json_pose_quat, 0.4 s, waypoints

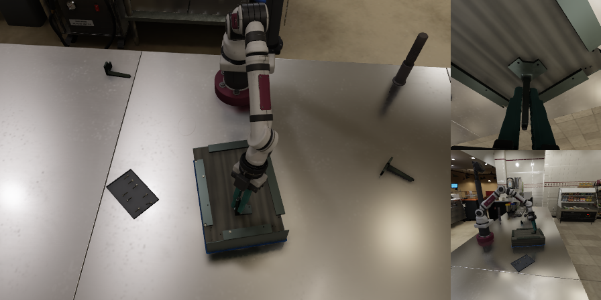R 528 32 124, 28 -19 -94, 57 82 0, 11. Camera 981 36 1108, -54 -5 -84, -8 100 0
{"arm": {"position": [0.528, 0.032, 0.124], "rotation": [0.166, 0.294, 0.940, -0.051], "gripper": 0.011}}

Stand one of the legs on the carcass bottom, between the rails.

{"arm": {"position": [0.534, 0.029, 0.153], "gripper": 0.000}}
